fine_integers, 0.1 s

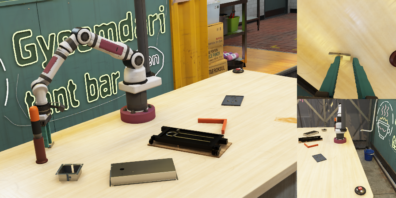R -38 -475 22, 0 0 -100, 68 -74 0, 29. Camera 1545 -1274 748, -72 63 -31, 67 74 -7
-3831,-47523,2232,-29243,-11410,-27,2884

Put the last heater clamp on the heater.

-3859,-47426,1707,-29243,-11423,-22,2942
